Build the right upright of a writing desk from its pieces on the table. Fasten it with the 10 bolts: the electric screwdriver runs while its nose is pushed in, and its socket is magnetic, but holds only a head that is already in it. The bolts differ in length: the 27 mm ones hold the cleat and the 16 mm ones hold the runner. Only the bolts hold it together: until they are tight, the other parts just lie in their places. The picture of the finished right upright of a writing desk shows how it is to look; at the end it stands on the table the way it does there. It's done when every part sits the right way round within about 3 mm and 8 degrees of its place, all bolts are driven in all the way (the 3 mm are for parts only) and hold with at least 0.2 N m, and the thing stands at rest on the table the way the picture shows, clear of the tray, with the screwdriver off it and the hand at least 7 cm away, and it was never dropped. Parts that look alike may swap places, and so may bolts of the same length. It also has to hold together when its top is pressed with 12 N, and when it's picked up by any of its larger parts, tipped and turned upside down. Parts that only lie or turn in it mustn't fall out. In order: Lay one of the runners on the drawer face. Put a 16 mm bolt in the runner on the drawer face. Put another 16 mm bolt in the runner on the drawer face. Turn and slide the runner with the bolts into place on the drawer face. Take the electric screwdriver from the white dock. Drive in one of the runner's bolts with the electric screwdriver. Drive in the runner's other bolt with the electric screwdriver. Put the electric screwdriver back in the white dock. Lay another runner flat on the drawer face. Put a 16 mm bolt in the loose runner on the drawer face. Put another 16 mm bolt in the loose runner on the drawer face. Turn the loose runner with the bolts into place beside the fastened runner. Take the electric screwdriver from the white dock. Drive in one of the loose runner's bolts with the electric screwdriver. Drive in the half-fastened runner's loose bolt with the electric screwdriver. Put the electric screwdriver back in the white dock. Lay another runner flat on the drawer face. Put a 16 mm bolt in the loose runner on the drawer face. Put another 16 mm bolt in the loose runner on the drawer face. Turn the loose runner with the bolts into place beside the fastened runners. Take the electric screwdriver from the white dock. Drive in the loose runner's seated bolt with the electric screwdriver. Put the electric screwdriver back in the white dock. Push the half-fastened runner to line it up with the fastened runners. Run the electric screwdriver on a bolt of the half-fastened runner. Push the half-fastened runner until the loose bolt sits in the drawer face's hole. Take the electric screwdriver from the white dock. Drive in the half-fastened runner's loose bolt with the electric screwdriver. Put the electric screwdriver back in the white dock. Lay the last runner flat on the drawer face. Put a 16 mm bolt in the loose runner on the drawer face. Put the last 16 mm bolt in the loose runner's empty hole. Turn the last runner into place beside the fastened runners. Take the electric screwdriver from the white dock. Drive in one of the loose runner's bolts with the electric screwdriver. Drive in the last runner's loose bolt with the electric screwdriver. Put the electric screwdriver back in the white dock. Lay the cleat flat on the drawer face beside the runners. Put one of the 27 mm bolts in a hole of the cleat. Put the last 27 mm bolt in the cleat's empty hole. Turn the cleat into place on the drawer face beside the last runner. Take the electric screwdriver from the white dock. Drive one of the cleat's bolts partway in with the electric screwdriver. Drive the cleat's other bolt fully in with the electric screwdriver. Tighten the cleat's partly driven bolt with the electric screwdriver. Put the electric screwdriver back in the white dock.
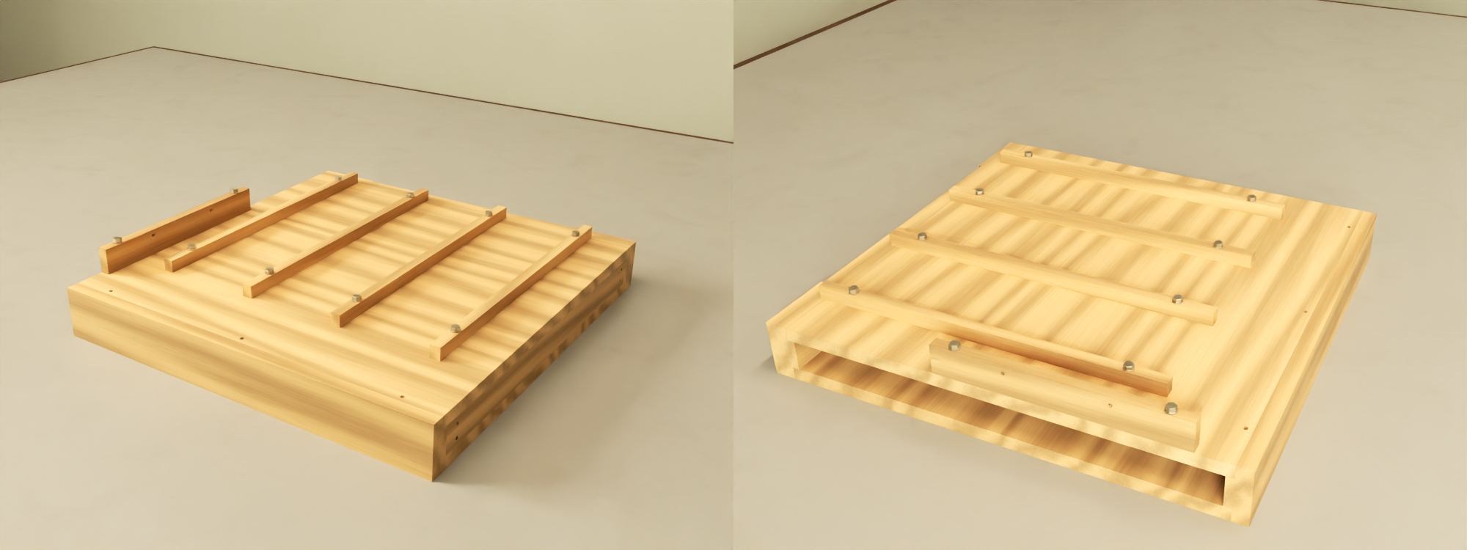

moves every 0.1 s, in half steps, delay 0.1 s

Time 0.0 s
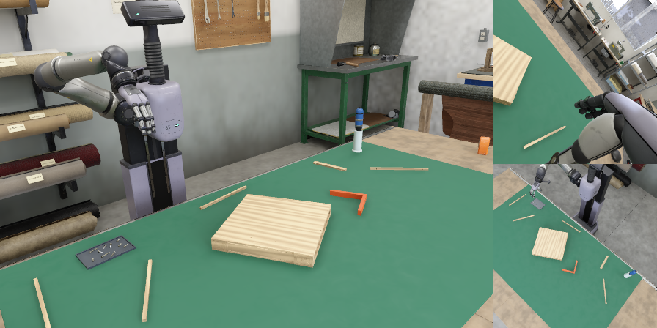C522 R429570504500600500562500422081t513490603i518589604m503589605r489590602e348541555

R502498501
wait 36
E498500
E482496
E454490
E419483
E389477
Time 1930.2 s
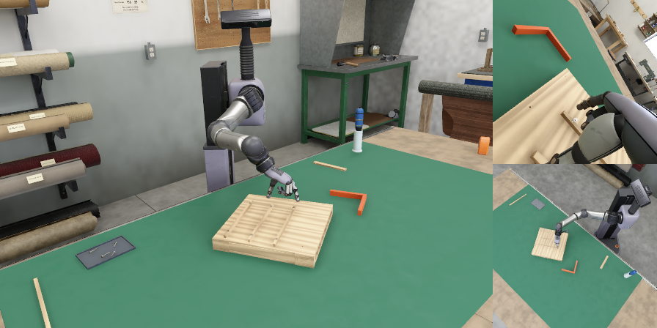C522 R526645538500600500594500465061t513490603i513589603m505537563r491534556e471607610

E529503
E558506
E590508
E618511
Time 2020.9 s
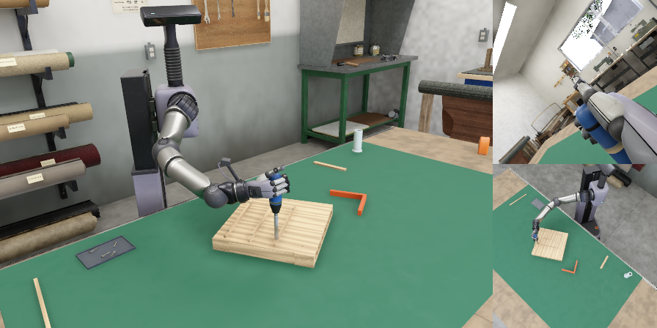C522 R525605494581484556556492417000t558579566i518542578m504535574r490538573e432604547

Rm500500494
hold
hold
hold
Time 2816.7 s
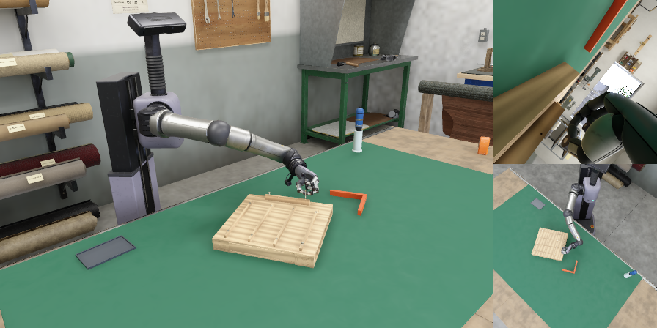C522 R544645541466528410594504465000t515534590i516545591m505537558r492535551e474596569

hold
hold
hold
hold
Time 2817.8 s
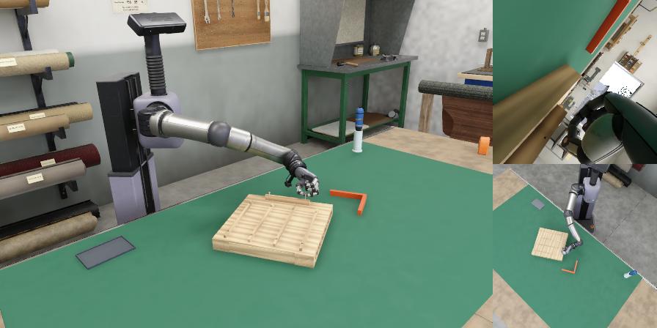C522 R545646541466528410594504465000t515534590i516545591m505537558r492535551e474597569

R498504501
hold
hold
hold
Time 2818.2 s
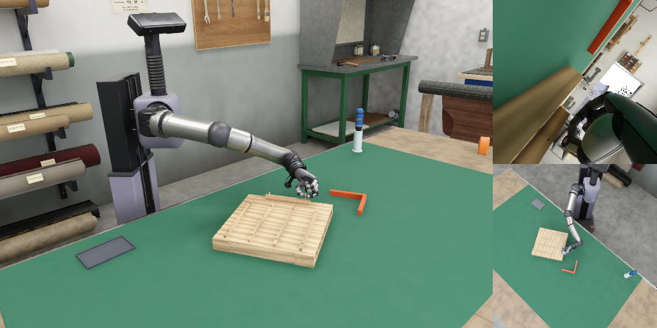C522 R544648541466528410594504465000t515534590i516545591m505537558r492535551e474598569

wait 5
Rm500500501r500500501
hold
Rt500500501
Rt500500501i500499500m500500499r500500499
Rt500499500i500501500m500500499r500500499
Rt500496499i499505500m500500501r500499500
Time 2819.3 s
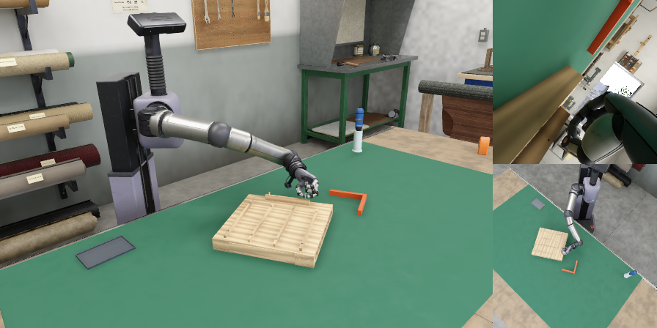C522 R544648541466528410594504465000t515534590i516545591m505537558r492535552e474598569

Rt500495499i499506500r500499502
Rt500495500m500499503r500499503
Rm500499503r500500503
Rm500500502
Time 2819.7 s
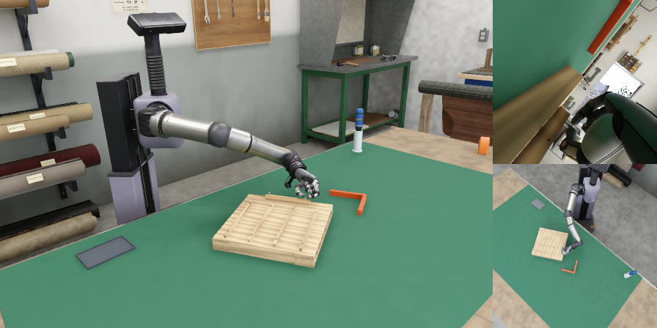C522 R544648541466528410594504465001t515530590i515550591m506537559r492534553e474598569

Rm500500502
Rr500500501
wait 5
R500496503
R503490510506500498500
R505482519515500493500e503474500
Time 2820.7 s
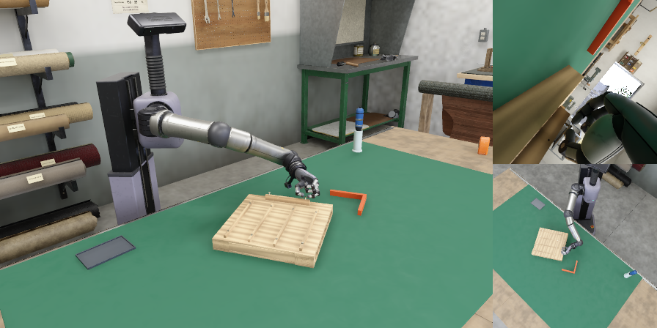C522 R544648541466528410594504465003t515528590i515551591m506536562r492534555e474598569

R504474517527502486500
R502472509537502483500
R498474501545502479500
R499476496549502478500
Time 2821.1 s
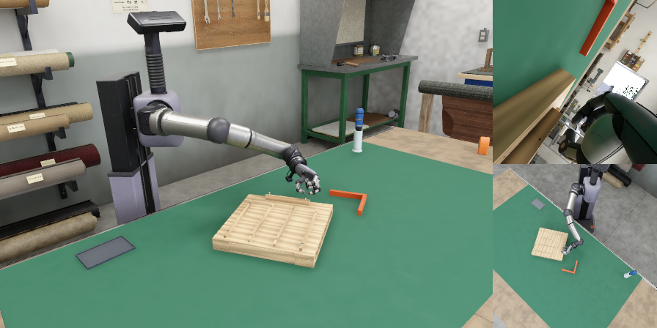C522 R545645544467540415594503465003t515528590i515551591m506536562r492534555e473593568

R498476494548502477500
R496478495545502479500
R496484498532502485500
hold
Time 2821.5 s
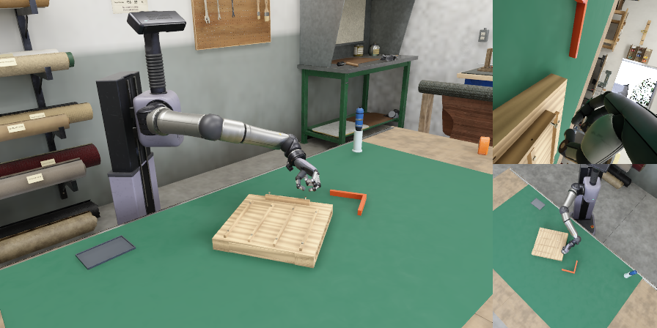C522 R546643543472564429593501464003t515528590i515551591m506536562r492534555e468588559

hold
R498496501
hold
hold
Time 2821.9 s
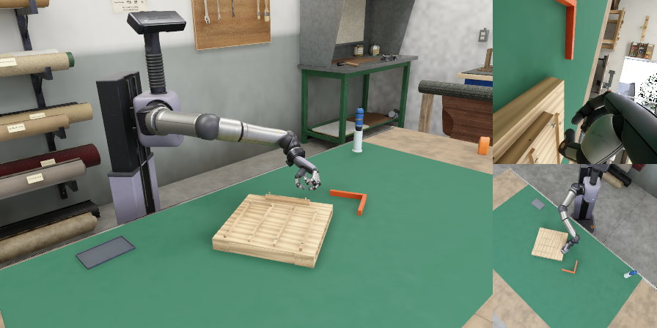C522 R546642543474571434593500464003t515528590i515551591m506536562r492534555e467587557

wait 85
Rt500499502i500502503m500500501
Rt500493508i498510510m499501511
Rt500480514i499523514m498514530
Rt501467512i502532510m499540540
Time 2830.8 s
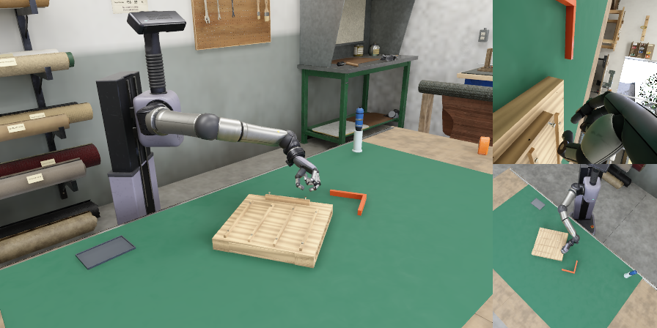C522 R545642543474571434593500464010t515524595i514557599m505536569r492534555e466587557

Rt499469505i504524503m500549530
Rt498480499i505512499m501536514
Ri504505499m502521502
hold
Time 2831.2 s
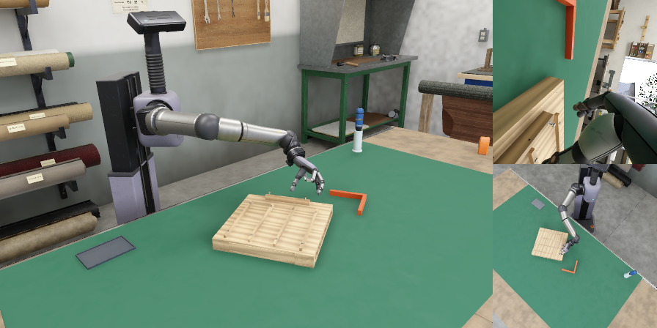C522 R545642543474571434593500464079t514492604i518583606m505583606r492534555e466587557

hold
Rm500502499
R490498498503496500500t500502501i501500500m500498499
R469498484508486501500
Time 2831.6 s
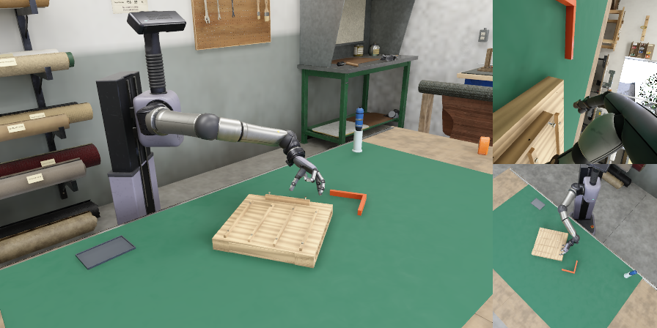C522 R545642543474571434593500464081t513490603i519587605m506589605r492534555e466587557

R441496468517474505500t500506501i500496500m500495500
R410496455525462506500t500507502i500499501m500498501
R388496447531454506500t500514502i500496501m500495501r500500498
R378494444536448507500t500522501i500493501m500491500
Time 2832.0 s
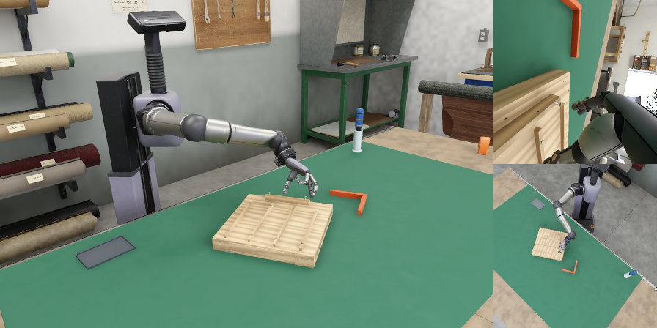C522 R537642538482576437597505478075t513496605i520583606m506585605r492534555e457584547

R377494443538446506500t500520500m500491500r500500497
R376494441538446506500t501522498i499489501m500489500
R374496439538446506500t501513497i499491499m500491499r500500498
R375496437536446507500t500490499i500496498m500495500r500500503
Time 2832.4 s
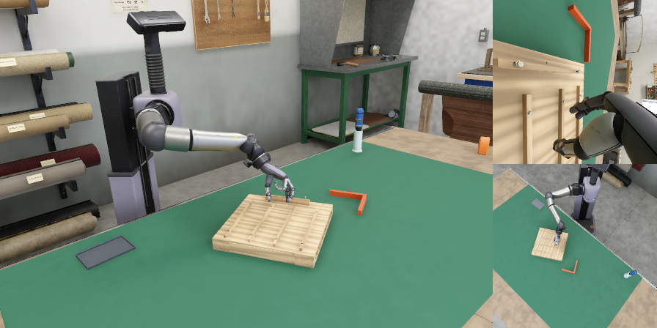C522 R518642529495587450599510508040t513521605i519573608m506573606r492534552e429585531

R376496433538444506500t499489500i501508498m500496500
R380496430538444506500i501501499m500496500
R380496430538444506500t500502500i500491500m500495500
R381496432537444504500i500490500m500495500
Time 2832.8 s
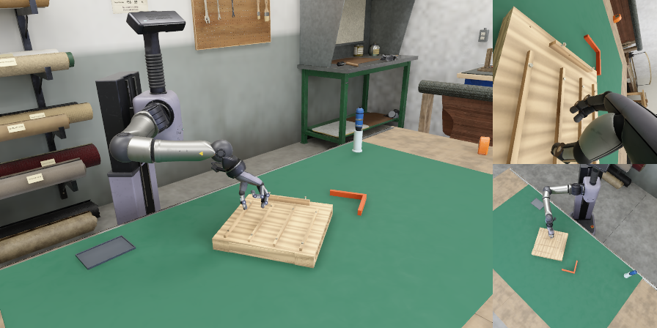C522 R498642518503595468592510539045t513513605i520573606m506567605r492534555e405592529

R379496433538444506500t500505500i500489500m500495500
R379496433539444504500t500504500m500495500
R383496435538444506500t500504500i500494500m500495500
R396498440534450504500t500504500i500494500m500495500
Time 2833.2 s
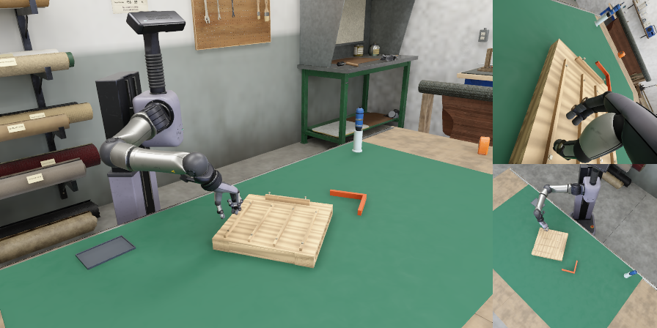C522 R479642508506599489576503565030t513518605i520560606m506561605r492534555e396596530

R414496451528458503500t500505500m500495500
R444496468518472501500t500505499i500496499m500498499
Rt501514496i499493498m500493498r500500498
Rt500501500i500500499m500499500r500499500
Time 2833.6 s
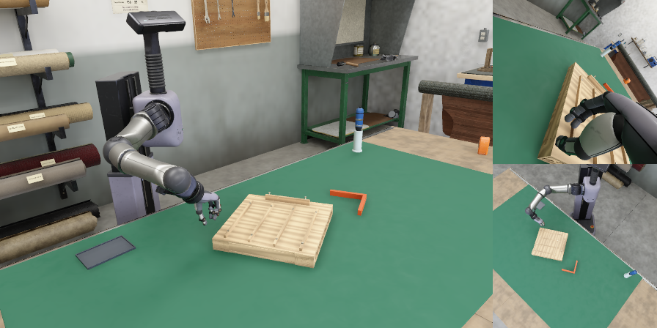C522 R467642501506600505561493579019t513523604i520554605m506556605r492534555e399595529

R497498500501498502500i500502501r500500501
R498498501r500500501
hold
hold
B506506508
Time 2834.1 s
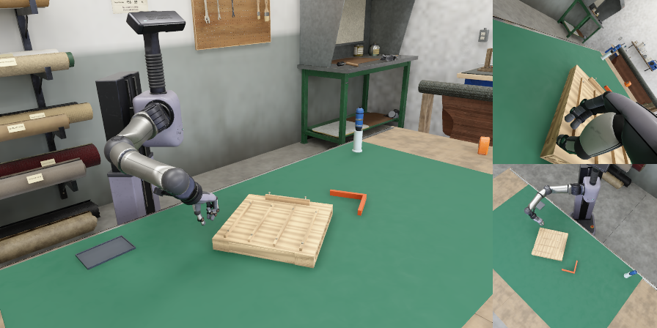C522 R466642501505600506559492580019t513524605i520555606m506555605r492534556e401595529

B517516522
B527526534
B531530539
B528527535
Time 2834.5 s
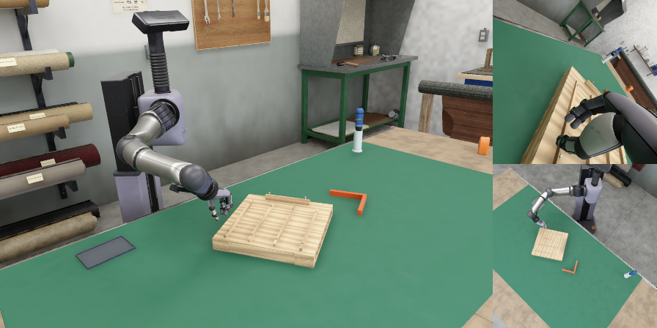C522 R480642510505600506554492583019t513524605i520555606m506555605r492534556e414595535

B519518524
B509509512
B511508514
B522516526
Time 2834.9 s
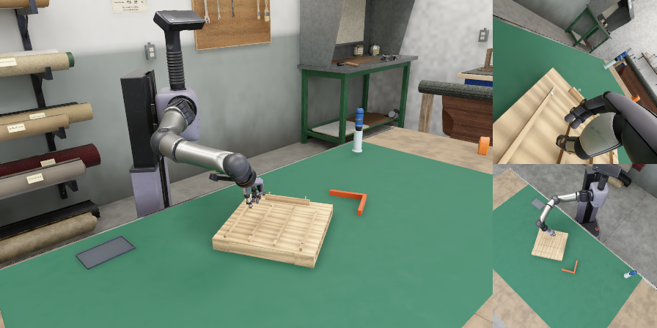C522 R501642525504600506548493587019t513524605i520555606m506555605r492534556e432595544

B533523537
B535525539
B528521532
B515511517
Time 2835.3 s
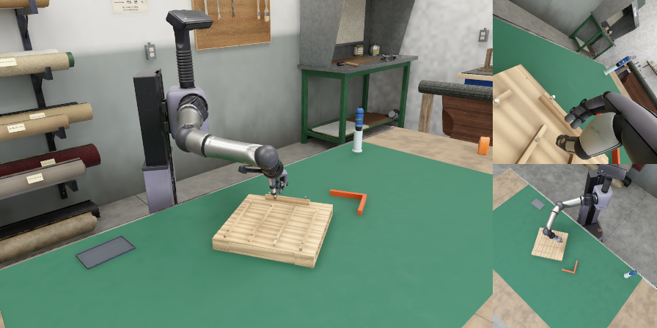C522 R524642543503600507539493592019t513524605i520555606m506555605r492534556e454595555

hold
hold
hold
hold
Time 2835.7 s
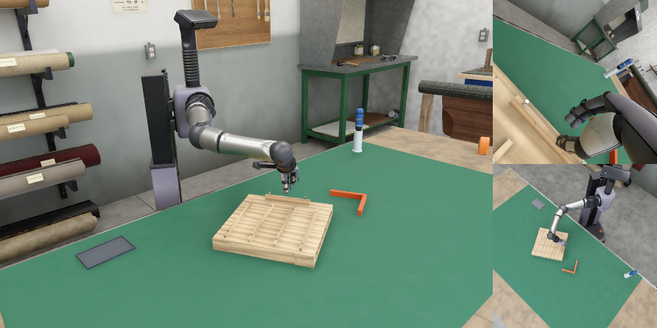C522 R530642548503600507537492593019t513524605i520555606m506555605r492534556e460595559

hold
hold
hold
hold
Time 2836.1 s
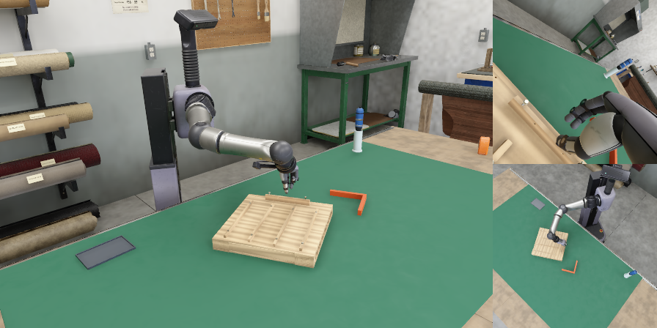C522 R531642549503600507537492593019t513524605i520555606m506555605r492534556e460595559

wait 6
R499500503
R501506502
R500512500
R500512500
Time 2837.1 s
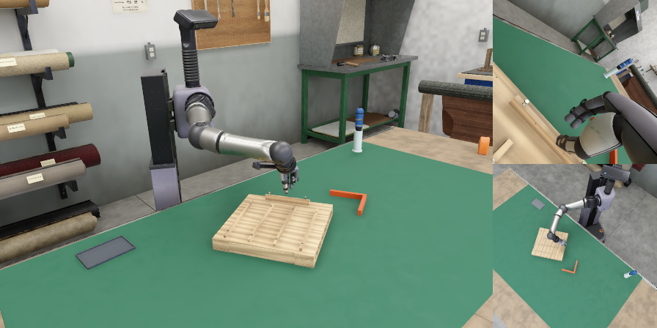C522 R530642549503600507537492593019t513524605i520555606m506555605r492534556e460595559

hold
hold
hold
hold
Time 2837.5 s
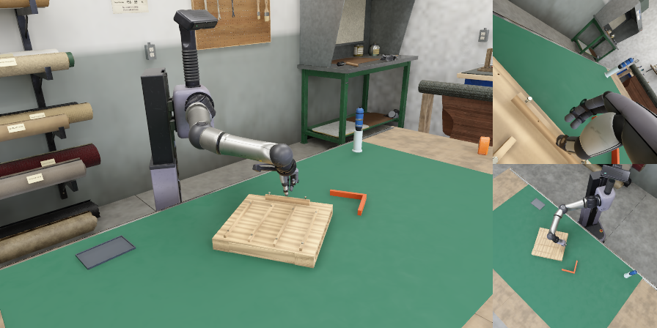C522 R530644548503600507537492593019t513524605i520555606m506555605r492534556e460595559

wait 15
R497506503501504502500
R495516504501512502500
R495526502501514502500
R495532502
R498532501500506500500
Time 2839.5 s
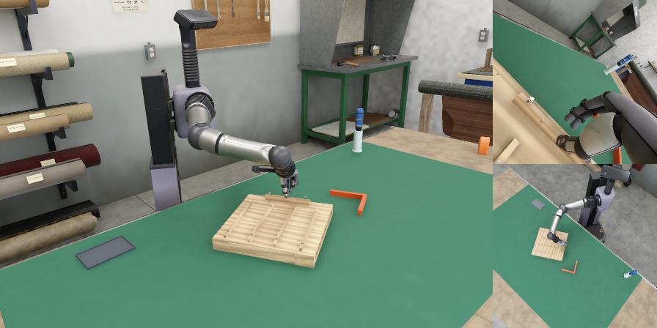C522 R530646548503600507541492591019t513524605i520555606m506555605r492534556e459596559

R499526503
R499518503
hold
R501504502
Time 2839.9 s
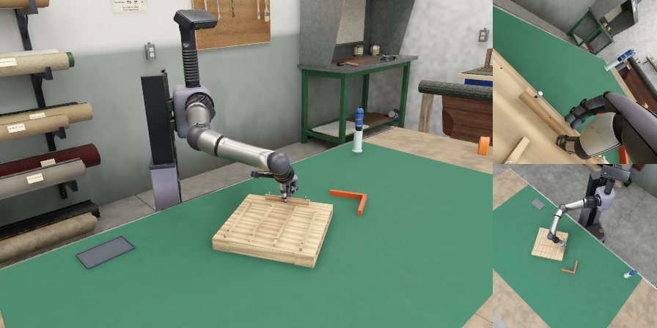C522 R530650548503600507543492590019t513524605i520555606m506555605r492534556e459596559

hold
hold
hold
R499498503
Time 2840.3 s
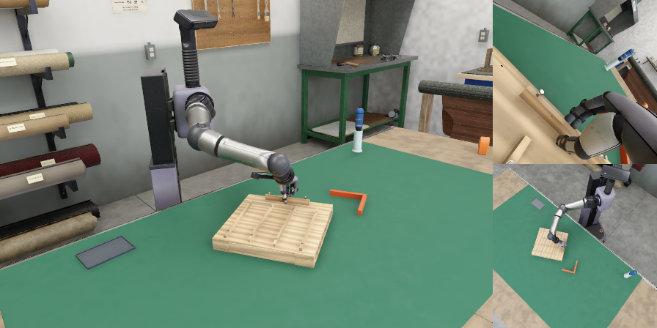C522 R530651548503600507543492590019t513524605i520555606m506555605r492534556e459596559

Rt500506500i500493499m500495500
hold
Rt500506500i500494500m500495500
Rt500505500i500495500m500495500
Rt500505500i500495500m500495500
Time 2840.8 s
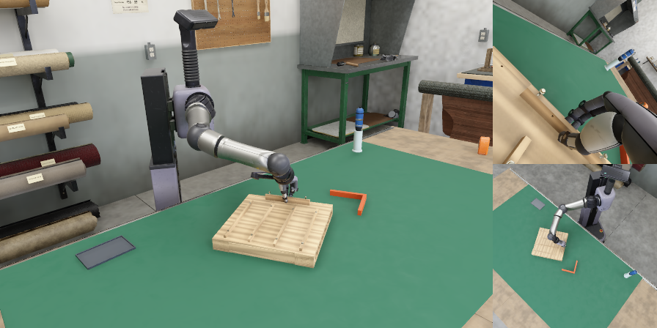C522 R530651549503600507543492590008t513529605i520549605m506550605r492534556e459596559

Ri500494500m500495500
Rt500504498i500499499m500499499
Rt500506498i499499499r500500498
Rt500505498
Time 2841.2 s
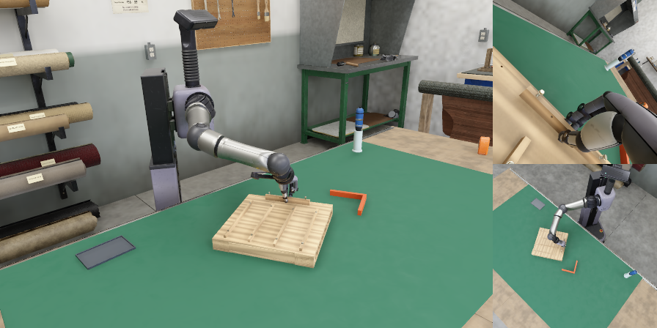C522 R530651549503600507543492590004t513530605i520546606m506548606r492534556e459596559

Rr500500497
Ri500497499m499498499
hold
Rt501504499r500501499
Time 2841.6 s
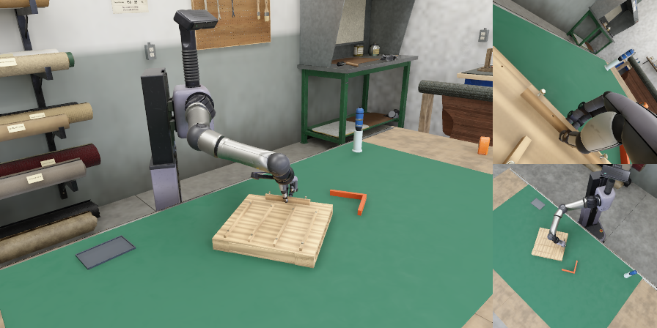C522 R530651549503600507543492590004t513531605i520547606m505548605r492534552e459596559

hold
Ri499498499
hold
hold
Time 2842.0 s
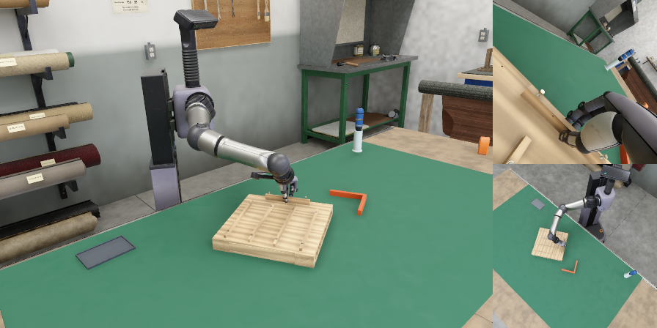C522 R530651549503600507543492590004t513531605i520547605m505548605r492535552e459596559

hold
hold
hold
hold
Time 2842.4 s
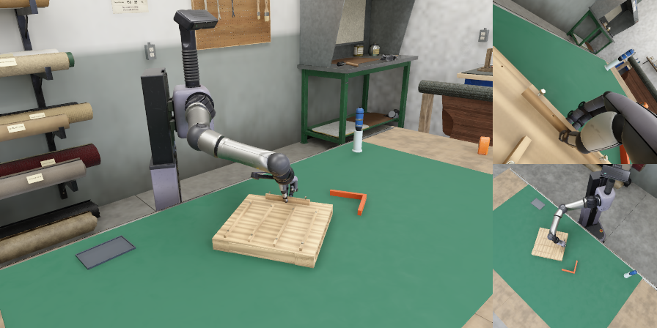C522 R530651549503600507543492590004t513531605i520547605m505548605r492535552e459596559

hold
Rm500499500
hold
hold
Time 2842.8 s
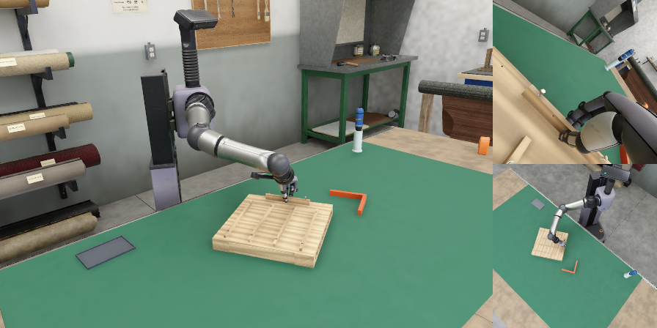C522 R530651549503600507543492590004t513531605i520547605m505548605r492535552e459596559

hold
hold
Rt500504499
hold
hold
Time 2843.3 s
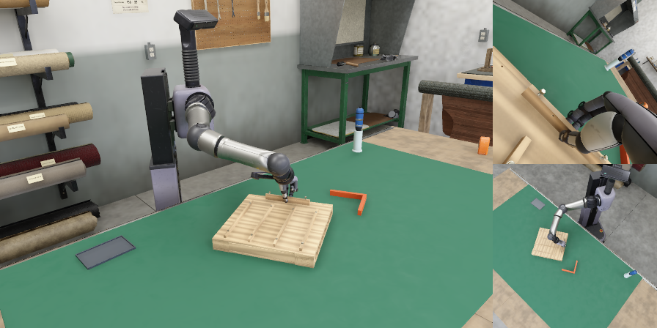C522 R530651549503600507543492590004t513531605i520547605m505548605r492535552e459596559

hold
hold
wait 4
Ri500497499
hold
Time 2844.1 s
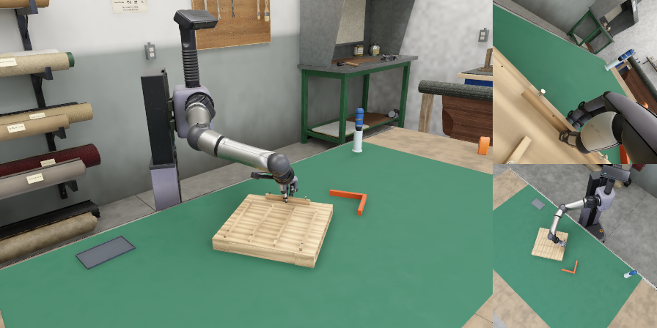C522 R530651549503600507543492590004t513531605i520547605m505548605r492535552e459596559

hold
Ri499497499
hold
hold
